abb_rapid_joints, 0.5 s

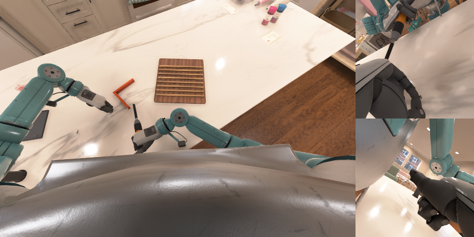R joints 21 8 -57 100 78 -59 -54, 208 154 56, -34 50 -80, -15 81 57, 0, tips 65 95 79, 22 38 60, 5 36 57. L joints 34 50 -29 84 95 -93 -95, 405 313 31, -3 -6 -100, 32 94 -7, 0, tips 18 -40 106, 19 -52 108, 6 -45 63. Torso joints 280. Base. Head -4 68. Camera 136 -4 549, 37 -3 -93, -7 -100 0
T_ROB_R: MoveAbsJ [20.9,8.0,-57.1,100.4,77.8,-59.1,-54.2], vmax, fine, tool0;
T_ROB_R: g_MoveTo 0.0;
T_ROB_R: Set_thumb [64.8,95.1,79.4];
T_ROB_R: Set_index [22.4,38.2,59.5];
T_ROB_R: Set_middle [4.9,35.6,56.9];
T_ROB_L: MoveAbsJ [33.9,49.8,-29.5,84.1,95.2,-92.8,-94.7], vmax, fine, tool0;
T_ROB_L: g_MoveTo 0.0;
T_ROB_L: Set_thumb [17.7,-39.7,106.1];
T_ROB_L: Set_index [19.1,-52.0,108.0];
T_ROB_L: Set_middle [6.0,-45.1,63.3];
Set_torso [279.7];
Set_base [0.0,0.0,0.0];
Set_head [-3.9,68.0];

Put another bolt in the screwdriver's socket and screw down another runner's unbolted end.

T_ROB_R: MoveAbsJ [21.0,8.0,-57.2,100.7,77.5,-59.0,-54.0], vmax, fine, tool0;
T_ROB_R: Set_thumb [63.5,95.9,79.0];
T_ROB_R: Set_index [22.7,39.9,58.7];
T_ROB_R: Set_middle [5.0,39.0,55.0];
T_ROB_L: MoveAbsJ [38.8,45.8,-32.5,82.4,92.8,-90.9,-81.8], vmax, fine, tool0;
T_ROB_L: Set_thumb [18.6,-44.6,103.8];
T_ROB_L: Set_index [20.2,-47.8,105.6];
T_ROB_L: Set_middle [6.0,-45.0,64.1];
Set_base [-0.1,0.2,0.0];
